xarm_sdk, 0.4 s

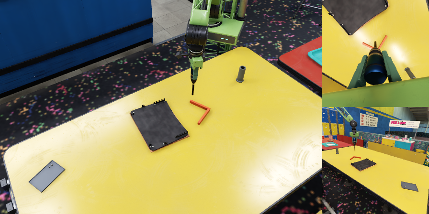R 818 117 1031, 2 0 -100, -86 -52 -2, 36. Base. Camera 1867 404 1971, -62 -28 -73, -39 92 -3
arm.set_servo_cartesian([817.8, 117.3, 1030.8, -179.0, -0.3, -59.0])
arm.set_gripper_position(292)
base.move(0.0, 0.0, 0.0)

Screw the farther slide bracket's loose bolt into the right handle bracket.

arm.set_servo_cartesian([903.0, 111.6, 1002.7, -179.4, -0.3, -52.0])
arm.set_gripper_position(211)
